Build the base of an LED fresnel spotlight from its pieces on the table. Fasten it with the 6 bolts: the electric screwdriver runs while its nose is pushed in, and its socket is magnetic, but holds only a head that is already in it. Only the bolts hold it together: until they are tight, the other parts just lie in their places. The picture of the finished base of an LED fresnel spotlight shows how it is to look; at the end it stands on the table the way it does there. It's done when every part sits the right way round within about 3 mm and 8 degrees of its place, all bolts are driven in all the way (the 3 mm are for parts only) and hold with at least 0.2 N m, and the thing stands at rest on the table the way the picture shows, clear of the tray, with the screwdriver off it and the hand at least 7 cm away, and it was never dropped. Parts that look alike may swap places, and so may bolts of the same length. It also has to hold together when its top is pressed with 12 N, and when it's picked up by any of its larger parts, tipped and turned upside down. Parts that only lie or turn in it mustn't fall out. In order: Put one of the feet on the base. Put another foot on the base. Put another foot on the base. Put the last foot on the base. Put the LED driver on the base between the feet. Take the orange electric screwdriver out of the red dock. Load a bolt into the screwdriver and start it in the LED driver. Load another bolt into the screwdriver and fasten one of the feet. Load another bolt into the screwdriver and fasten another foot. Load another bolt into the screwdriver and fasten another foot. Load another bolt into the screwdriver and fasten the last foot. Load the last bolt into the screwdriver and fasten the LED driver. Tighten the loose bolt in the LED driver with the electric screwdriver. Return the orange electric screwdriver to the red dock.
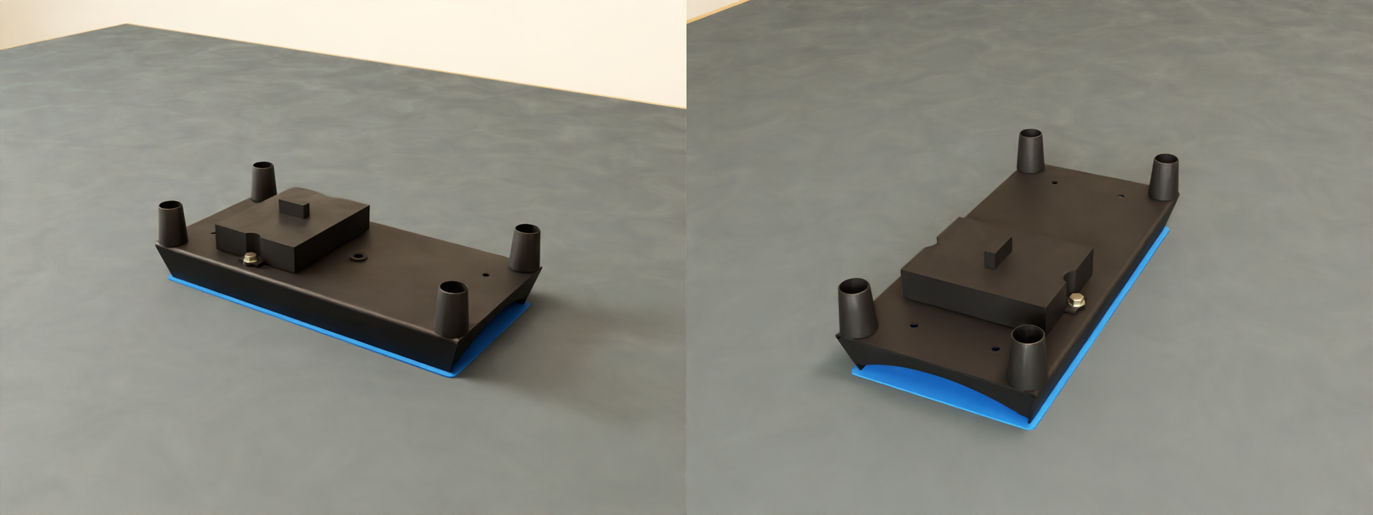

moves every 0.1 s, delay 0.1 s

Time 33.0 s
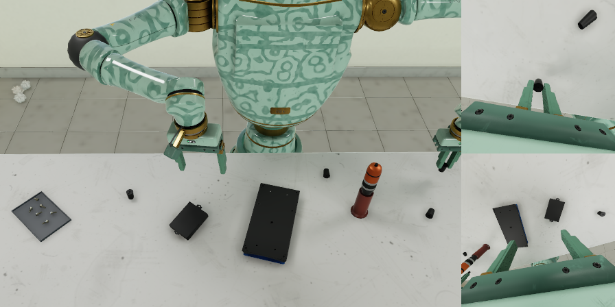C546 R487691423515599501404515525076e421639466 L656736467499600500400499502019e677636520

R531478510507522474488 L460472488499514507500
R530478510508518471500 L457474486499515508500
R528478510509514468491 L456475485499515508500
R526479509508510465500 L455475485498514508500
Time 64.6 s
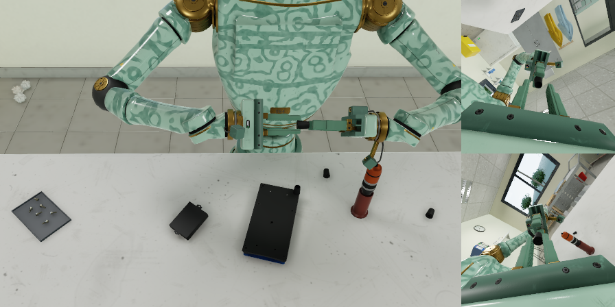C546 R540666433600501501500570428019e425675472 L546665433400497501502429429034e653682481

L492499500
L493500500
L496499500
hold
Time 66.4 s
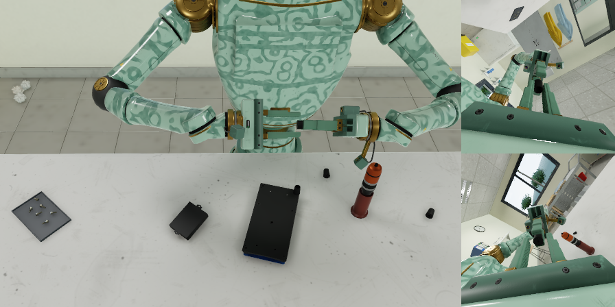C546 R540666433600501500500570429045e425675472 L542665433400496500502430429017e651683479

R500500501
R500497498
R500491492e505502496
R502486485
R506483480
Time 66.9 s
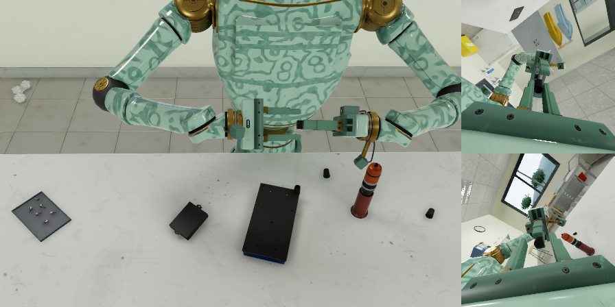C546 R540664432600501501500570428045e426675471 L541665433400496500502430429017e651683479

R510484480e517500484
R515490481
R520494484
R524495488
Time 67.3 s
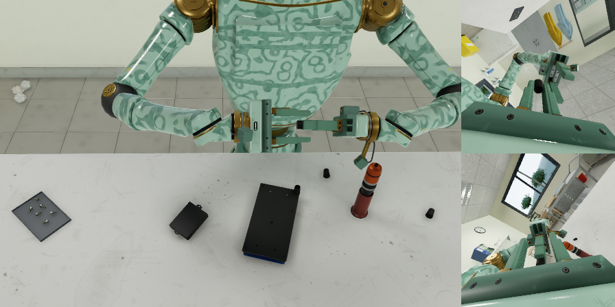C546 R545658423600501501500570429045e434675464 L541665433400496500502430429017e651683479

R524497493
R519499498
R511499500
hold
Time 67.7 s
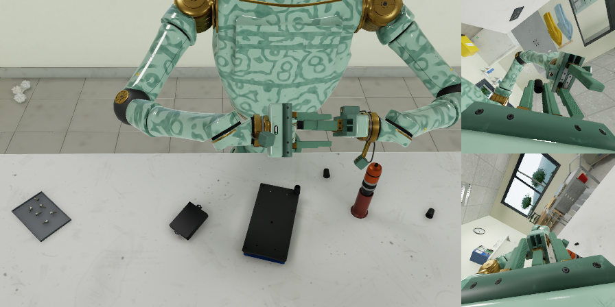C546 R555657419600501501500570429045e442675458 L542665432400496500502430429017e651683479

R501500501
hold
R500500501
hold
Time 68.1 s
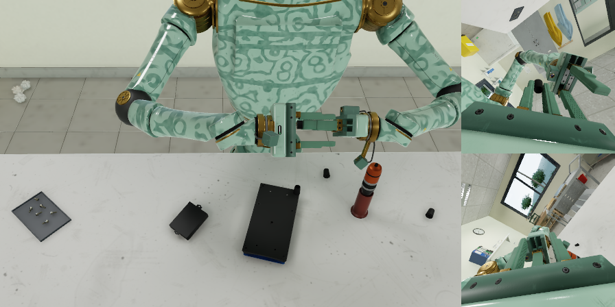C546 R556657419600501501500570428045e443674458 L542665432400496500502430429017e651683479

hold
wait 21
R496500501 L504501500499500499500
R487500501 L512503499499500498500
R476501501500500501500 L516508496496501492500
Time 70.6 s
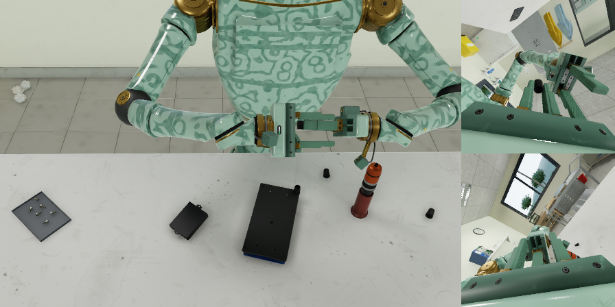C546 R555657419600501500500570429045e442675458 L542665432400497500502429430017e651682479

R465504501501500504500 L512518491490502481500
R457512501501500510500 L506526487486502472500
R454521501502500518500 L500529485485503469500
R457529504503500526503 L497529484485505468500
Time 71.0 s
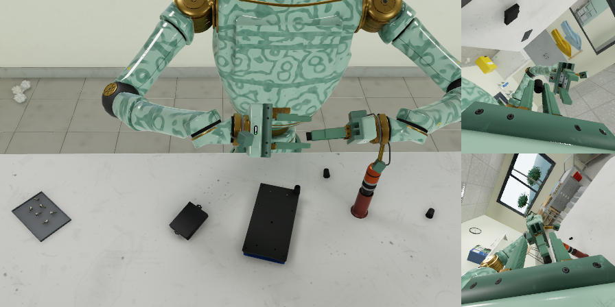C546 R541660419600508500494570429045e432672464 L547673429402522501482423439017e655674476

R463533506504500532500e477457505 L495528485485508468500
R465535506504501535496 L496527485485510469500
R464536505504503536500 L496525484484512471500
R462536505505505535500 L496523485484516474500
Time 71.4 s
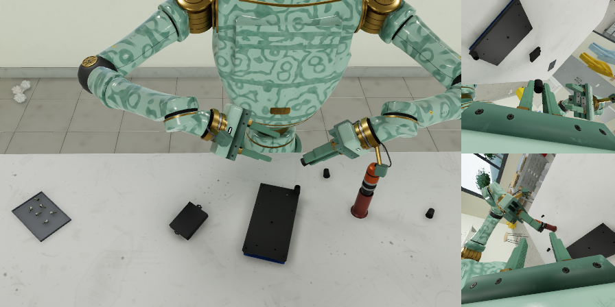C546 R523674421586551501463564433044e421656467 L545686422424565502440430462017e647662462

R460537505506507534500 L496523486484520477500
R458538505507509532500 L497522487484523479500
R457538506507512529500 L496520488485526482500
R459537507507515525497 L496518489487528485500
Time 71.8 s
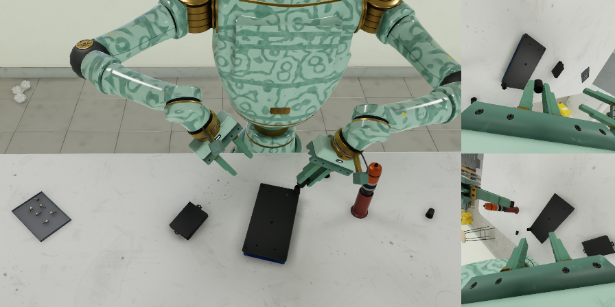C546 R508688423556583500432545442044e420646467 L543695417449586501414449494017e633656452

R461537508506517523507 L496517489488530487500
R462536507505518520500 L496515490489531489500
R462535507504519517500 L496515491490532490500
R463533507503518514500 L496514491491532491500
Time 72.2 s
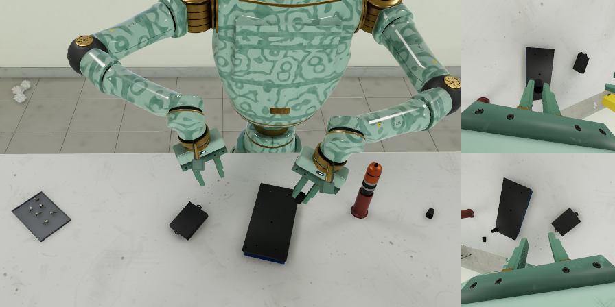C546 R488707426520598499407518468041e419645468 L541705411472596501415474547017e620656447

R467528506502516511500 L496513491493532493500
R474523505501514509500 L497513491494534494500
R484515504500510506500 L497512492494534495500
R491509503500506503500 L497511492494534496500
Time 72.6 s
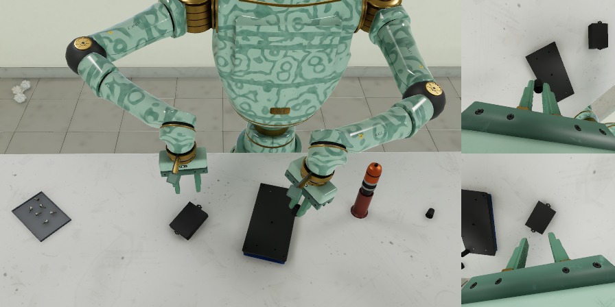C546 R474720429502600500400502493041e417647471 L540711407484599502448490585017e610659445

L496511492495534496500
L494512492496534496500
L494512492496535496500
L495511492497535496500
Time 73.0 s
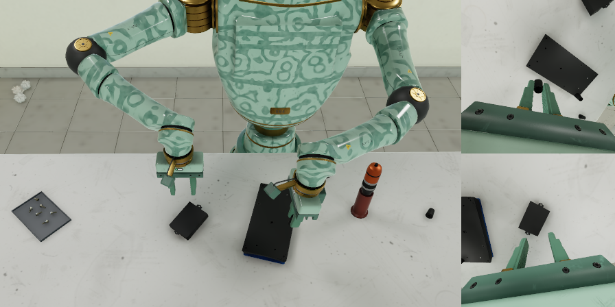C546 R471722429499600500400499498041e416648472 L539717404491600502497498600017e602662445

L496511493498535496500
L496512492498535497500
L497514492498534497500
L497519493499532496500
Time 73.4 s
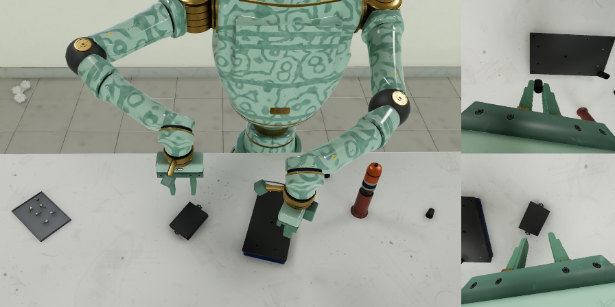C546 R471722429499600500400499498041e416648472 L537722400497600502549500587017e592664446

L497524495499527497500
L498524496499519498500
L499518498499509499500
L499511499499503500500
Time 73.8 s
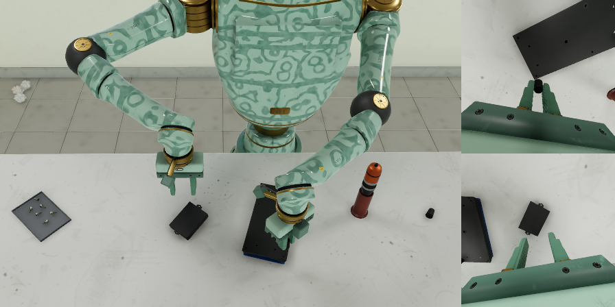C546 R471722429499600500400499498041e416648472 L537732397502600502580497561017e583668449

L500505500
hold
hold
hold
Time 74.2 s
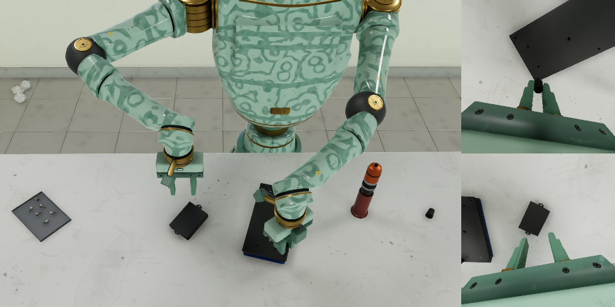C546 R471722429500600500400500498041e416648472 L537735397503600501581497558017e581669449

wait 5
L500502500
L500509501
L499514501
L499513500
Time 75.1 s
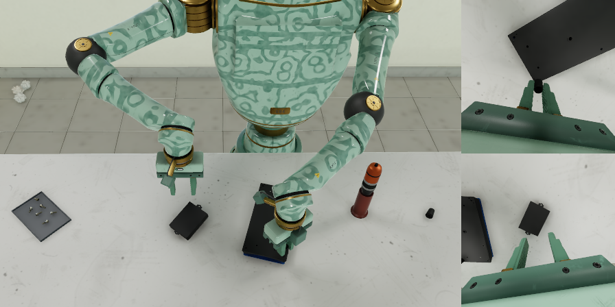C546 R471722429500600500400500498041e416648472 L537738397503600501581497558017e581669450

L500510500
L500507501
L500505501
hold
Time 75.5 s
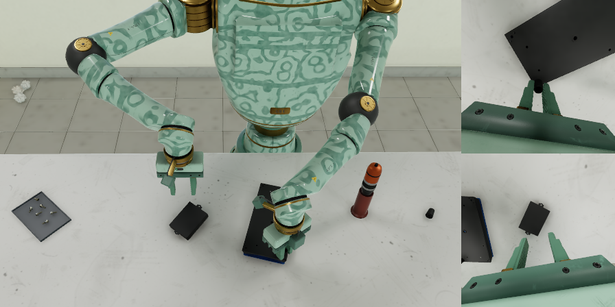C546 R472722429500600500400500498041e416648472 L536741397503600501581498558017e578670451

hold
hold
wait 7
L500503500
hold
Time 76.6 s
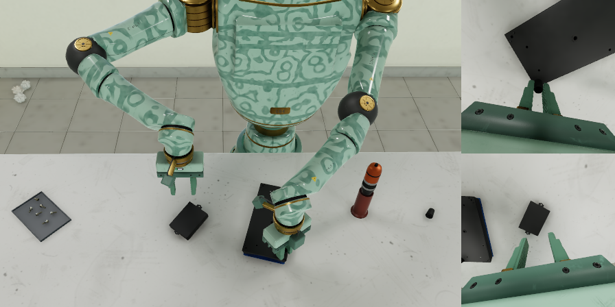C546 R472722429500600500400500498041e416648472 L536741397503600501581497558017e577670451

L501503500
hold
hold
hold
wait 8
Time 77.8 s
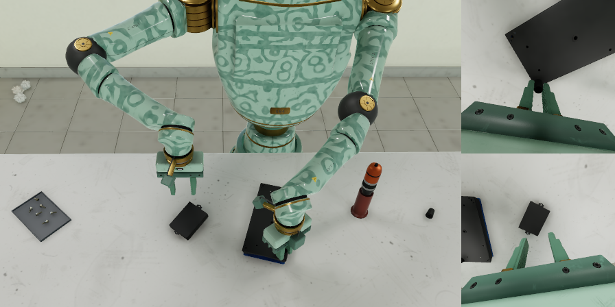C546 R471722429500600500400500498041e416648472 L536741396502600501581498558017e578670451

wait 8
L502503501
hold
hold
L501500501
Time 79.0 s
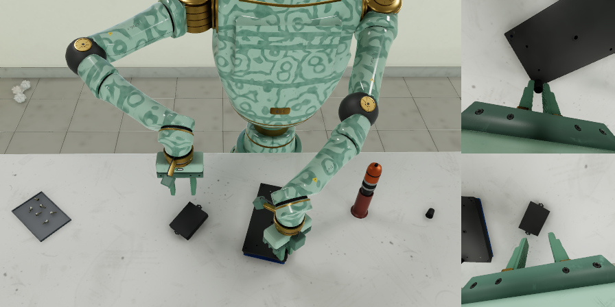C546 R471722429500600500400500498041e416648472 L537742396502600501581498558017e578671451

hold
hold
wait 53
L500500501501500500516
hold
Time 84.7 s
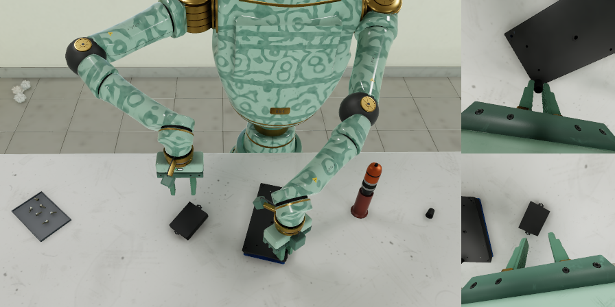C546 R471722429500600500400500498041e416648472 L537742396502600501581498558017e578671451

hold
hold
L500498500
L500491500
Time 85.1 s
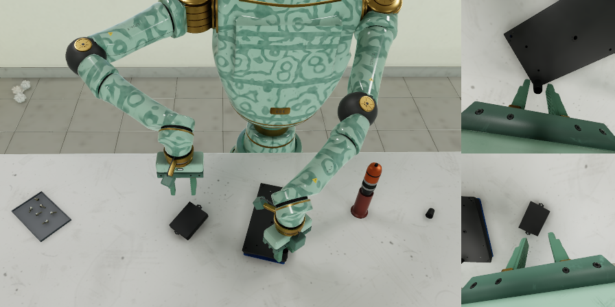C546 R471722429500600500400500498041e416648472 L537742397502600502581497558033e577671451

L501483502500501500500
L506479511500503500500
L513481522500506500504e545503493
L518488533500509500500
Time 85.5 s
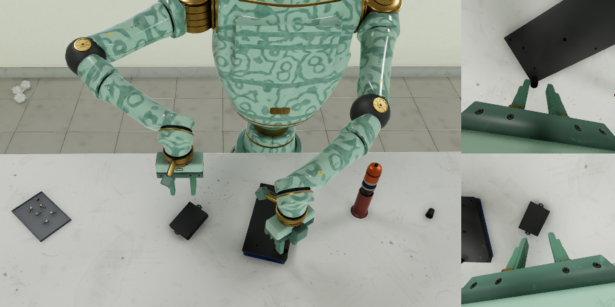C546 R471722429500600500400500498041e416648472 L538735400502600501583498556033e585671449

L521495541501511500500
L523497545502512501500
L524497545502512501500
L523497544501513500500
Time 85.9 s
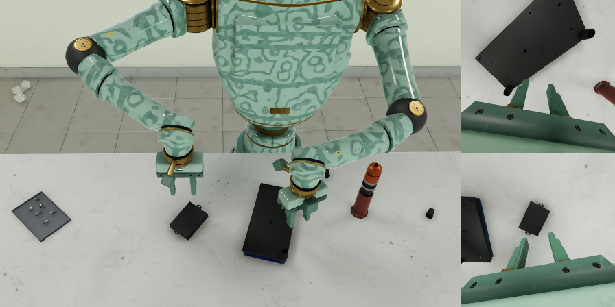C546 R471722429500600500400500498041e416648472 L548732417501600500591499541037e607674450

L523496543501513500500
L523497543502512500500
L523498543502512500500
L523498544501513500500
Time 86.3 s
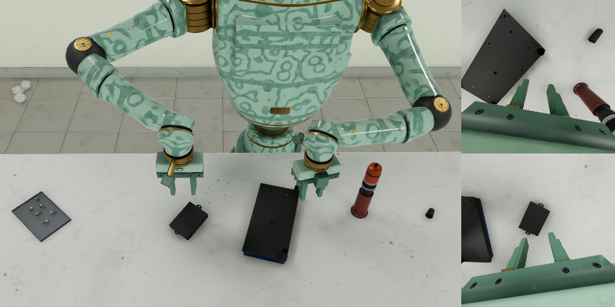C546 R471722429500600500400500498041e416648472 L556730433501600500597499525037e624675454

L523497544501512500505
L522497544501512500500
L521498544501512500500
L521502542501512500500
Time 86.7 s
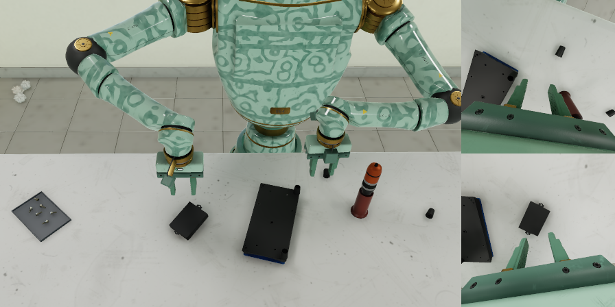C546 R471722429500600500400500498041e416648472 L567729454500600500600500504042e637674461

L519508538501511500500
L515517529501508500500e515515522
L511523519501505500500
L506521510501502499503
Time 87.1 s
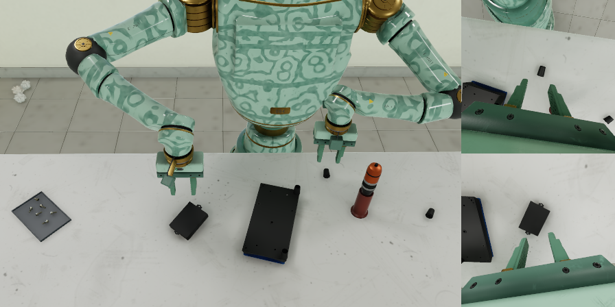C546 R471722429500600500400500498041e416648472 L574733468499600500600501491042e646678469

L502513503500501499500
L501506500500501500495
hold
L500500501
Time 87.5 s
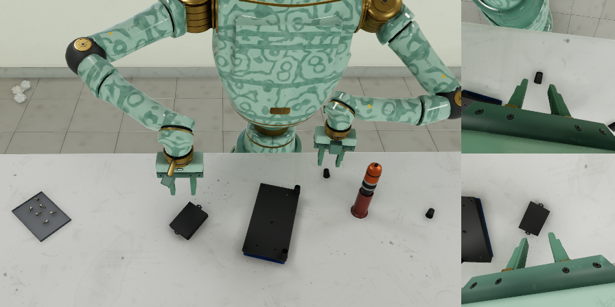C546 R471722429500600500400500498041e416648472 L576739470500600501599500488040e647682473

hold
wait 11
L500500500500500500497
L500503498500499500507
L499508495500499500496
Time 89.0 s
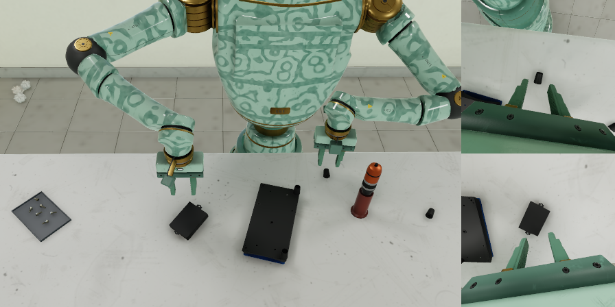C546 R471722429500600500400500498041e416648472 L576740470500600501599500489037e647682474

L499513493
L500516491
L500515494
L500513498
